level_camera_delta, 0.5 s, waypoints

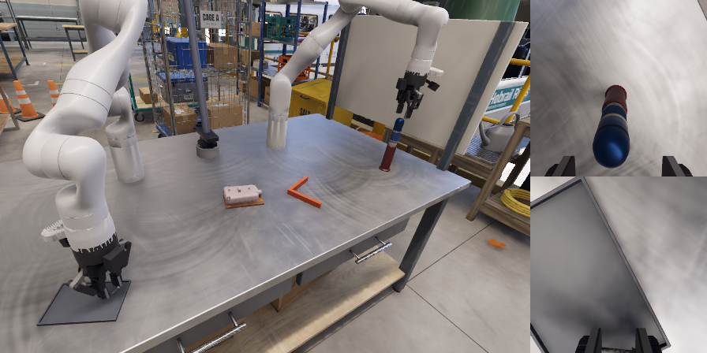R -308 515 375, -4 100 1, 37 0 93, 25. L 559 289 1027, 0 100 0, 3 0 -100, 63. Camera 554, 3 52 86, 100 -6 0

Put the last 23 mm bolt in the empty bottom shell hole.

R495501499500542500495
